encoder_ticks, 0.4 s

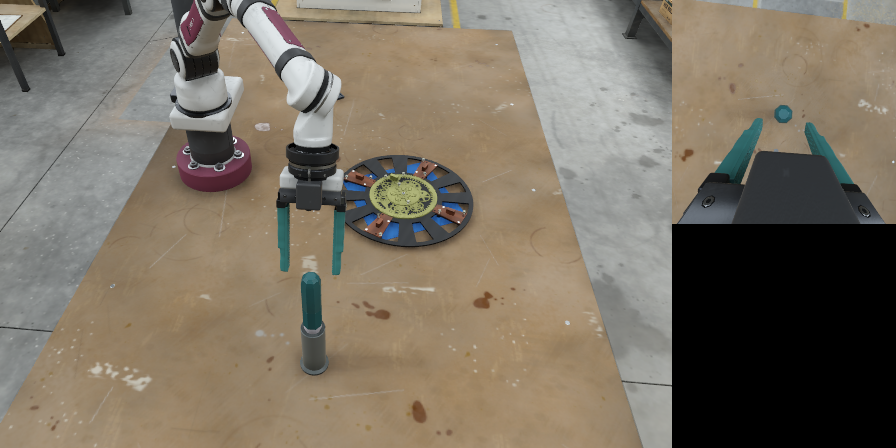R joints 53 41 65 -33 69 23, 299 -480 986, 0 -34 -94, -100 -1 0, 62. Camera 385 -996 1563, -7 72 -69, 100 10 0
2652,2509,2782,1674,2838,2305,62

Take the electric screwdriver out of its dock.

2667,2592,2781,1703,2737,2334,46
